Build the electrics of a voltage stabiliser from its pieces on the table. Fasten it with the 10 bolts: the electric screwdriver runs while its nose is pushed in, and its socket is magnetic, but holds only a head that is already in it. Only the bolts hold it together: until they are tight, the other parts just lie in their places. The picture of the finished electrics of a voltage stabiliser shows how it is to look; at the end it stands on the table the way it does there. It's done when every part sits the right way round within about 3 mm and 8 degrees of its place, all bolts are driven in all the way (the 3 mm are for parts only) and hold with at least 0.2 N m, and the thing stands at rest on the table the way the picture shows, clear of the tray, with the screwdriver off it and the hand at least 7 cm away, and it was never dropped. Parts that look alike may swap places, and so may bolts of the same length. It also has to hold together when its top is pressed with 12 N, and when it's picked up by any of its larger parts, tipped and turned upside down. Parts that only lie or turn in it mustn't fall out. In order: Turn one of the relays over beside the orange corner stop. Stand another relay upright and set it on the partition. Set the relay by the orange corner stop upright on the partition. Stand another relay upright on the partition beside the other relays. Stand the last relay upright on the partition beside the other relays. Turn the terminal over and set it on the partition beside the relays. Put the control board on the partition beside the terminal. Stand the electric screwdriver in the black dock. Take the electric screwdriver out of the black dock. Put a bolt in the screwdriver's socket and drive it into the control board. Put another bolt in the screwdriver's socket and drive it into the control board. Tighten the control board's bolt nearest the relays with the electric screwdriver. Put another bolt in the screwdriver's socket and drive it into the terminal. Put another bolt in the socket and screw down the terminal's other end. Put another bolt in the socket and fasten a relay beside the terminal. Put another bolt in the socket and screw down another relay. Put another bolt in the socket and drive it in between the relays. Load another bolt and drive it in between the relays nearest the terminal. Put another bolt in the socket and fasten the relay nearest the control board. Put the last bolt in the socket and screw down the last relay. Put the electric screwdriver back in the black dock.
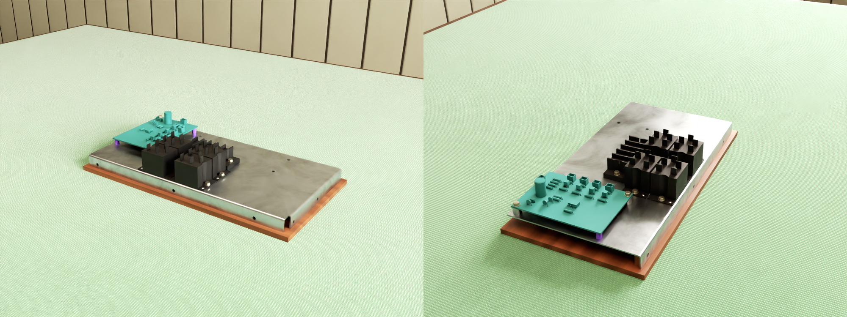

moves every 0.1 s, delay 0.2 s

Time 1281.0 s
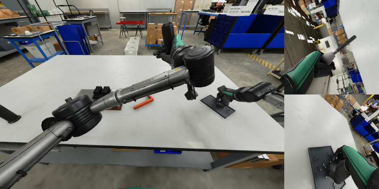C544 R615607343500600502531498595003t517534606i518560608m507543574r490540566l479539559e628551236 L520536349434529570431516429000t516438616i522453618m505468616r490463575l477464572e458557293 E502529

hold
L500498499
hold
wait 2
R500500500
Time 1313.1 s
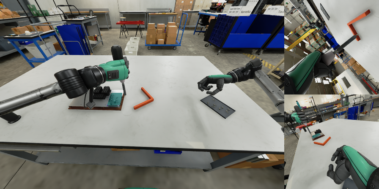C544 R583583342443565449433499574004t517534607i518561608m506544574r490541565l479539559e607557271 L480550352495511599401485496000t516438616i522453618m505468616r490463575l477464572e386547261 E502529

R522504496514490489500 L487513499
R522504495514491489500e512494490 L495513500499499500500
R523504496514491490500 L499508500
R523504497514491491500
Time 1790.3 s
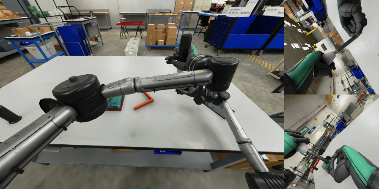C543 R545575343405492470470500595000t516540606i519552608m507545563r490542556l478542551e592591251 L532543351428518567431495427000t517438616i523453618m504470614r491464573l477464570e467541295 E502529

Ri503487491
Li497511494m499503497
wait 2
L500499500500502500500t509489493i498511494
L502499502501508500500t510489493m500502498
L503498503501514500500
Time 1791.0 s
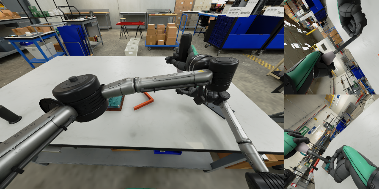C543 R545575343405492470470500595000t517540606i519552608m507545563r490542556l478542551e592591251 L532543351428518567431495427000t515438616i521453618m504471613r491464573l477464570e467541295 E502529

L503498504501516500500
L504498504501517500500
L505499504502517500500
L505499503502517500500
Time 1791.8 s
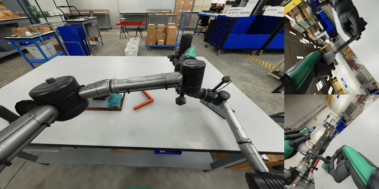C543 R545575343405492470470500595000t517540606i519552608m507545563r490542556l478542551e592591251 L537542355461514591408496461000t515438616i521453618m504471613r491464573l477464570e450544297 E502529

L506498502501517501500
L506498501501517501500
L506498501501517500500
L506499501501518500500
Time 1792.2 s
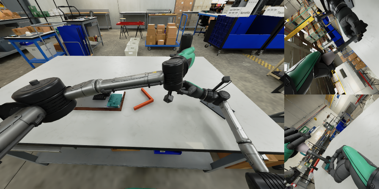C543 R545575343405492470470500595000t517540606i519552608m507545563r490542556l478542551e592591251 L539542356482511598402497482000t515438616i521453618m504471613r491464573l477464570e441545297 E502529

L506499500501518500500
Rt504514491 L506498500501517500500t510488493
L506498500501517500500
L506498499501518500500
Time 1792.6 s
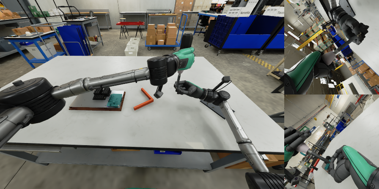C543 R545575343405492470470500595000t517540606i519552608m507545563r490542556l478542551e592591251 L544541356510508599401496510000t515438616i521453618m504471613r491464573l477464570e433544296 E502529

L505499499501518501500t511488492
L505498498501516501500
L503498499501509500500
hold
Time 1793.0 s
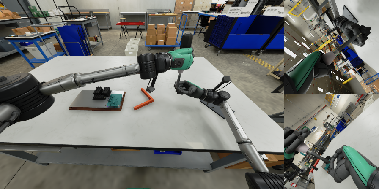C543 R545575343405492470470500595000t517540606i519552608m507545563r490542556l478542551e592591251 L547541356534506594406494534000t515438616i521453618m504471613r491464573l477464570e428539295 E502529

hold
hold
Le503525499
hold
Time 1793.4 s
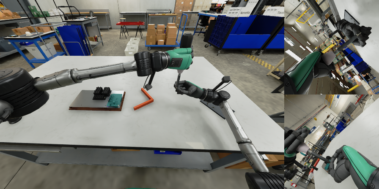C543 R545575343405492470470500595000t517540606i519552608m507545563r490542556l478542551e592591251 L548541356541505591409494542000t515438616i521453618m504471613r491464573l477464570e427537295 E502529

hold
hold
hold
hold
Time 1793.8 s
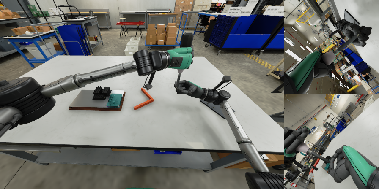C543 R545575343405492470470500595000t517540606i519552608m507545563r490542556l478542551e592591251 L548540356541505591409494542000t515438616i521453618m504471613r491464573l477464570e428543295 E502529

Lm499503498
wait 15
Lm499503497
hold
hold
L500498499
L499497499
Rt504514491 L499495499
L499493499499500501500
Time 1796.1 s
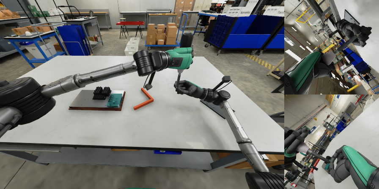C543 R545575343405492470470500595000t517540606i519552608m507545563r490542556l478542551e592591251 L548540356541505591409494542000t515438616i521453618m504471613r491464573l477464570e428543295 E502529

L500492499
L499491499
L499489499
L499488499
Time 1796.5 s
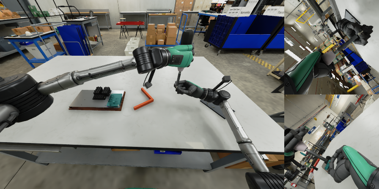C543 R545575343405492470470500595000t517540606i519552608m507545563r490542556l478542551e592591251 L548538356541505591409494542000t515438616i521453618m504471613r491464573l477464570e427541295 E502529

L499491499
hold
hold
hold
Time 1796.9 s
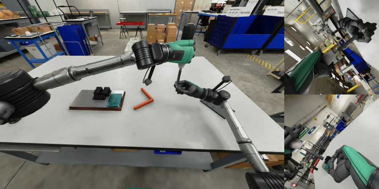C543 R545575343405492470470500595000t518540606i519552608m507545563r490542556l478542551e592591251 L547535355541505591409494542000t515438616i521453618m504471613r491464573l477464570e427538295 E502529

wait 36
L500499499499499500500
L497500500498494499500
L492501500497487497500
L489502501497484496500
L488502501497483496500e512534496
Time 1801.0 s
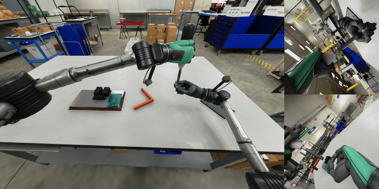C543 R545575343405492470470500595000t518540606i519552608m507545563r490542556l478542551e592591251 L547535356540506591409494540000t515438616i521453618m504471613r491464573l477464570e428540295 E502529

L488501500497482496500
L489501499497482496500
L490501498497483496500
L489502497497483496500
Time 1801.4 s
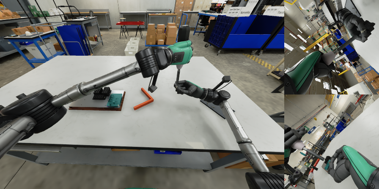C543 R545575343405492470470500595000t518540606i519552608m507545563r490542556l478542551e592591251 L541537357516508598401501516000t515438616i521453618m504471613r491464573l477464570e432554293 E502529

L489502496497482496500
L489502496497482496500
L490503495497483496500
L491504494497483496500
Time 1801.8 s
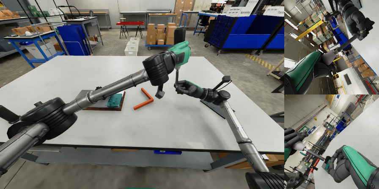C543 R545575343405492470470500595000t518540606i519552608m507545563r490542556l478542551e592591251 L536538356492512599401507491000t515438616i521453618m504471613r491464573l477464570e438560292 E502529

L491503493497482496500
L491503492497482496500
L492503492497483496500
L492504493496483496500
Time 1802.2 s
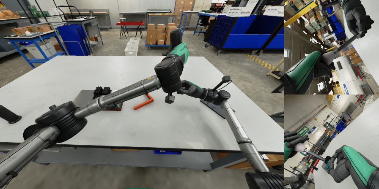C543 R545575343405492470470500595000t518540606i519552608m507545563r490542556l478542551e592591251 L531540355469517594406513467000t515438616i521453618m504471613r491464573l477464570e445563292 E502529

L492504493496483496500
L493504492497482496500e521497499
L494504490497482496500e519491502
L495502490497484496500e516487504
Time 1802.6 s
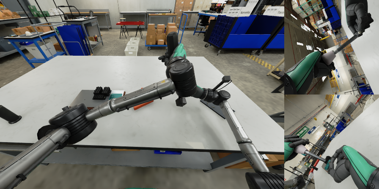C543 R545575343405492470470500595000t518540606i519552608m507545563r490542556l478542551e592591251 L526542352449523583418516445000t515438616i521453618m504471613r491464573l477464570e453565291 E502529

L497501493498490497500
hold
hold
hold
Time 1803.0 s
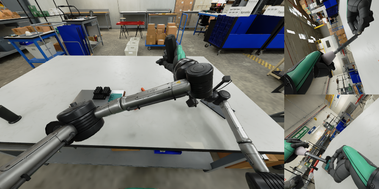C543 R545575343405492470470500595000t518540606i519552608m507545563r490542556l478542551e592591251 L523544348434528570432518429000t515438616i521453618m504471613r491464573l477464570e459561292 E502529

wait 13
Rt504514491
hold
Lm500502498
hold
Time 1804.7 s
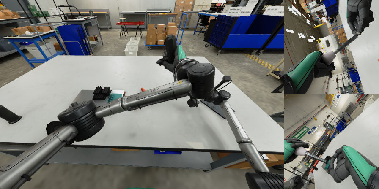C543 R545575343405492470470500595000t518540606i519552608m507545563r490542556l478542551e592591251 L523544348434528569433518428000t515438616i521453618m504471613r491464573l477464570e460561292 E502529

hold
Rt502514491 Lm499503498
hold
hold
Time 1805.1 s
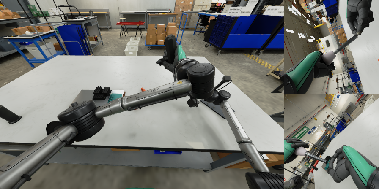C543 R545575343405492470470500595000t519539607i519551608m507545563r490542556l478542551e592591251 L523544348434528569433518428000t515438616i521453618m504471613r491464573l477464570e460561292 E502529

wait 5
L501499500
L502501500e500495502
Rt501514491 L503502500e499492503
L501502501
L501502500e498493502
hold
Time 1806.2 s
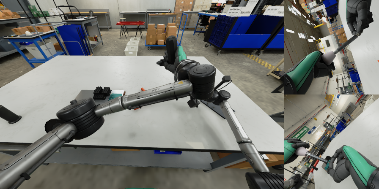C543 R545575343405492470470500595000t519539607i519551608m507545563r490542556l478542551e592591251 L524545348434528569433518428000t515438616i521453618m504471613r491464573l477464570e460559292 E502529

Le498491503
L501500499499500499500e498492504
hold
L501499500
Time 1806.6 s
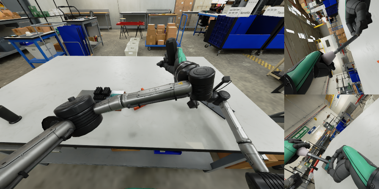C543 R545575343405492470470500595000t519539607i519551608m507545563r490542556l478542551e592591251 L524546349434528569433518428000t515438616i521453618m504471613r491464573l477464570e459557293 E502529

L502497500m499503497
L503497500499500502500e503492501
L505496501498500504500
L505495501498500504500e506488502
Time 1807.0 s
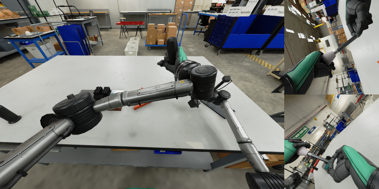C543 R545575343405492470470500595000t519539607i519551608m507545563r490542556l478542551e592591251 L525545349433528569433517428000t515438616i521453618m504471613r491464573l477464570e459555294 E502529

L505496501498500504500
L505495501498500504500
L505496501498500504500e506490502
L505496501498500504500
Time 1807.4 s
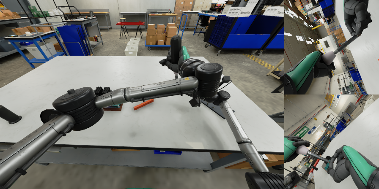C543 R545575343405492470470500595000t519539607i519551608m507545563r490542556l478542551e592591251 L527544350431525568432511428000t515438616i521453618m503471613r491464573l477464570e461551295 E502529

L505496501498500504500e505490501
L505496501498500504500
L505497501498500504500e506490500
L505498501498500504500
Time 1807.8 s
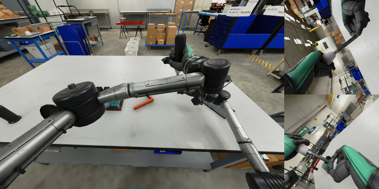C543 R545575343405492470470500595000t519539607i519551608m507545563r490542556l478542551e592591251 L529543350430521568431504427000t515438616i521453618m503471613r491464573l477464570e464547295 E502529

Rt500514491 L505496501498500504500
L505497501498500504500e506491500
L504497500
Le500491501
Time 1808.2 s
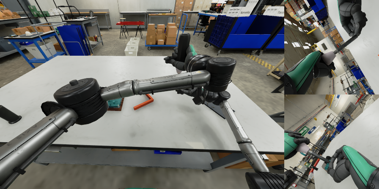C543 R545575343405492470470500595000t519539607i519551608m507545563r490542556l478542551e592591251 L531542351428518567431497427000t515438616i521453618m503471613r491464573l477464570e466544295 E502529

hold
hold
L500499500
L500499500
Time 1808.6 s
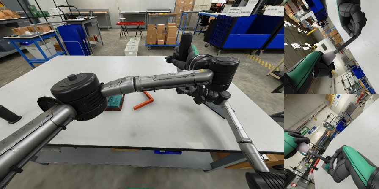C543 R545575343405492470470500595000t519539607i519551608m507545563r490542556l478542551e592591251 L532542351428517567431496427000t515438616i521453618m503471613r491464573l477464570e467540295 E502529

hold
L500498499500500499500
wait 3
L499499499e499496500
L499499498
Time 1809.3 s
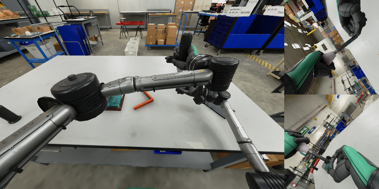C543 R545575343405492470470500595000t519539607i519551608m507545563r490542556l478542551e592591251 L532542351428517567431496428000t515438616i521453618m503471613r491464573l477464570e467540295 E502529

hold
hold
hold
hold
hold
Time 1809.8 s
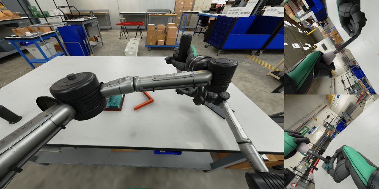C543 R545575343405492470470500595000t519539607i519551608m507545563r490542556l478542551e592591251 L532543351428517567431496427000t515438616i521453618m503471613r491464573l477464570e467540295 E502529

hold
hold
Lm500502498
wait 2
L500499499
Rt499514491
L500500499
hold
Ri503487490 L500500500499503500500
L502499502500509500500
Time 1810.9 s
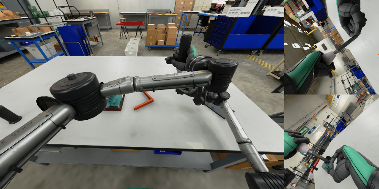C543 R545575343405492470470500595000t518539607i519551608m507545563r490542556l478542551e592591251 L532543351428517567431496427000t515438616i521453618m504471613r491464573l477464570e467540295 E502529

L503499504501514500500
L503499504501517500500
L503499504501517500500
L504499504501517499500
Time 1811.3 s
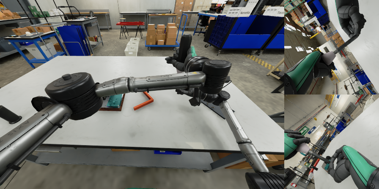C543 R545575343405492470470500595000t518540607i519552608m507545563r490542556l478542551e592591251 L533543352434516573426496433000t515438616i521453618m504471613r491464573l477464570e462541296 E502529

L505499504501518500500
L505498503501518500500
Rt502513491 L505498502501517500500
L505498502501517500500
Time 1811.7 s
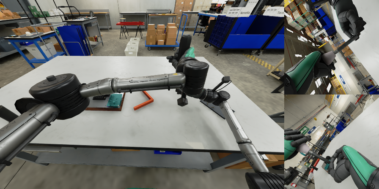C543 R545575343405492471470500596000t517540606i519552608m507545563r490542556l478542551e592591251 L536543355457514589410497457000t515438616i521453618m504471613r491464573l477464570e451542298 E502529

L505499502501517500500
L505499502501518500500t511487492
L506498501501518500500
L506498501501517500500
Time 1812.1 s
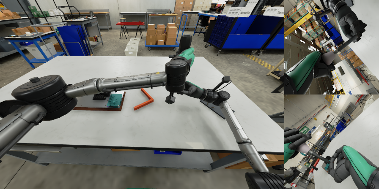C543 R545575343405492470470500596000t517540606i519551608m507545563r490542556l478542551e592591251 L539543356480511597402497480000t515438616i521453618m504471613r491464573l477464570e442543297 E502529

L506499500501517500500
L506499500501518500500
L506498500501518500500
L506498499501517500500
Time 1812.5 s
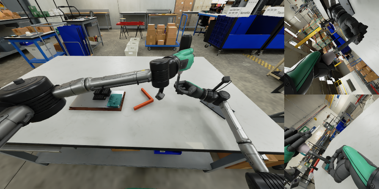C543 R545575343405492470470500596000t517540606i519551608m507545563r490542556l478542551e592591251 L542542357504509600400496505000t515438616i521453618m504471613r491464573l477464570e434543296 E502529

L506498499501517500500
L506499498501518500500
L505499498501515500500
L503498499500508500500
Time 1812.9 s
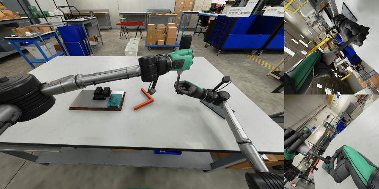C543 R545575343405492470470500596000t517540606i519551608m507545563r490542556l478542551e592591251 L546542356529506596404495529000t515438616i521453618m504471613r491464573l477464570e428540295 E502529

hold
hold
hold
Le502525499
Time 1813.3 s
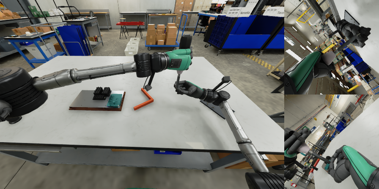C543 R545575343405492471470500596000t517540606i519551608m507545563r490542556l478542551e592591251 L548542356542505591409495542000t515438616i521453618m504471613r491464573l477464570e427536295 E502529

hold
Ri503487491
L500498499
hold
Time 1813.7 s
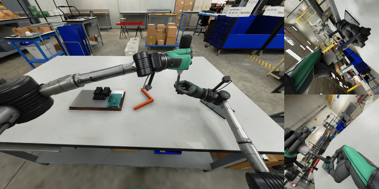C543 R545575343405492470470501595000t517540606i519551608m507545563r490542556l478542551e592591251 L548542356542506591409495542000t515438616i521453618m504471613r491464573l477464570e427542295 E502529

hold
hold
hold
hold
Lm499502499
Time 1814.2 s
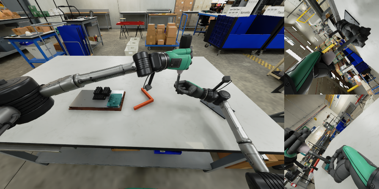C543 R545575343405492470470500596000t517540606i519551608m507545563r490542556l478542551e592591251 L548541356542505591409495542000t515438616i521453618m504471613r491464573l477464570e427542295 E502529

hold
hold
Lm499503498
hold
Lt512487491
Lm500503497
hold
hold
Rt503513492
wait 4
Ri503488491
Rt501506496i501494496
Rt500499500i500499500
Ri500501500
Rt500498500i500502500
Rt500497500i500503500
Rt500496500i499504500
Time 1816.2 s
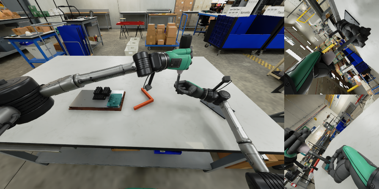C543 R545575343405492470470500595000t517539606i519552608m507545563r490542556l478542551e592591251 L548541356542505591409495542000t515438616i521453618m504471613r491464573l477464570e427542295 E502529

Rt500496500i499508500m500499505r500498503l500499503
Rt500498500m500499506r500498506
Rm500500506r500498506l501498506 L500498499
Ri500501500m499500506r500500503
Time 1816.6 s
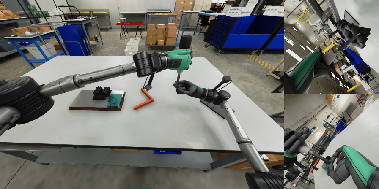C543 R545575343405492470470500595002t517534606i518558608m507544565r490541558l478541553e592591251 L548542356542505591409495542000t515438616i521453618m504471613r491464573l477464570e427543295 E502529

Ri500499500m499499505r500500502l500500503 L500498499499500501500
Rm500500502r500500502l500500502
Rm500500502r500500502l500500502 L500497499
Rr500500502 L500497499
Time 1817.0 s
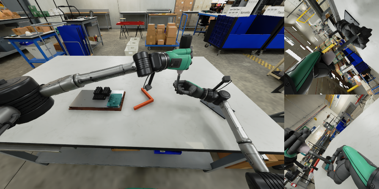C543 R545575343405492470470500595003t517534606i518561608m506544573r490540563l478540558e592591251 L548541356542505591409495542000t515438616i521453618m504471613r491464573l477464570e427542295 E502529

Rr500500502 L500495499
L499493499
L498491499
L498491498t511488492
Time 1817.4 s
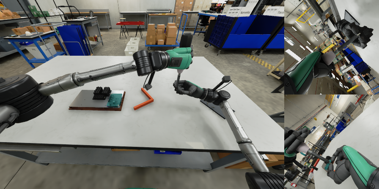C543 R545575343405492470470500595003t517534606i518560608m506544574r490540566l479539559e592591251 L548540356541506591409495542000t515438616i521453618m504471613r491464573l477464570e427541295 E502529

L499490499m499503497
L499488499
L499490500
hold
